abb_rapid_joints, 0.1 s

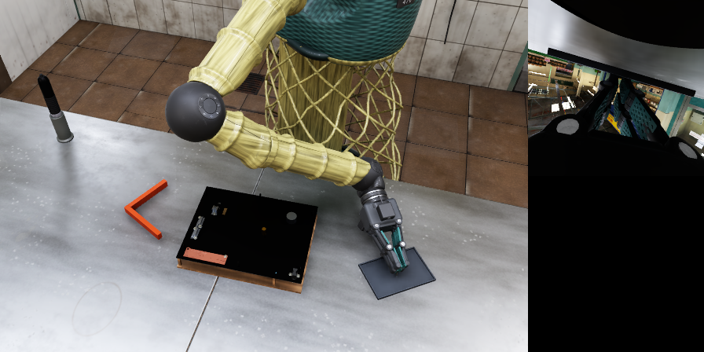R joints 71 62 58 123 -23 85 122, 654 -359 793, 91 -30 -28, 31 95 0, 6. Torso joints 696. Base. Camera 1038 -957 1762, -58 36 -73, 53 85 0
MoveAbsJ [71.4,61.7,57.8,123.3,-23.3,84.6,122.3], vmax, fine, tool0;
g_MoveTo 6.3;
Set_torso [695.6];
Set_base [0.0,0.0,0.0];

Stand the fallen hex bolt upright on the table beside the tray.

MoveAbsJ [71.5,61.7,57.8,123.4,-23.2,84.6,122.2], vmax, fine, tool0;
g_MoveTo 7.6;
